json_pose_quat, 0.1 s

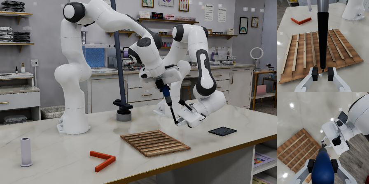R 469 -36 280, -12 56 -82, 75 60 29, 34. L 495 38 93, -31 -83 -46, -94 34 0, 20. Camera 1574 -923 509, -82 54 -17, 55 84 1
{"right": {"position": [0.469, -0.036, 0.280], "rotation": [0.174, -0.379, -0.876, -0.242], "gripper": 0.034}, "left": {"position": [0.495, 0.038, 0.093], "rotation": [0.427, 0.490, -0.699, 0.297], "gripper": 0.020}}

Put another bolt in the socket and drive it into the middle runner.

{"right": {"position": [0.468, -0.038, 0.281], "gripper": 0.000}, "left": {"position": [0.496, 0.042, 0.095]}}
